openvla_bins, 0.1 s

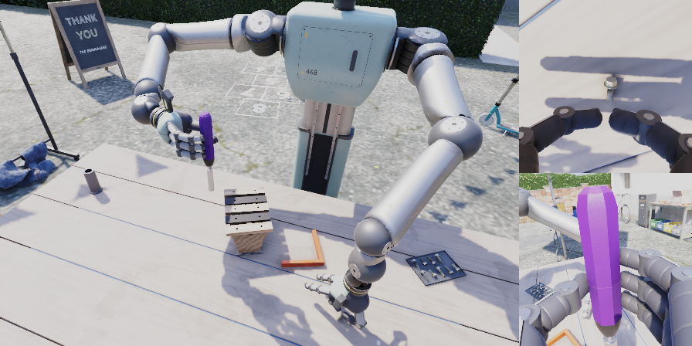R -128 -73 719, 77 42 -47, -63 46 -63, 21, tips 0 -21 145, 23 18 146, 0 18 146, -23 18 146. L 212 367 798, -7 75 66, 60 56 -57, 5, tips 0 12 129, 23 -102 129, 0 -10 130, -23 -103 129. Base. Camera 807, 3 -79 -61

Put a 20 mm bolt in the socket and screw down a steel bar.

128 128 128 128 128 128 13 128 128 128 128 128 128 128 128 128 128 128 128 128 131 130 128 129 129 9 128 128 128 128 128 128 128 128 128 128 128 128 128 128 128
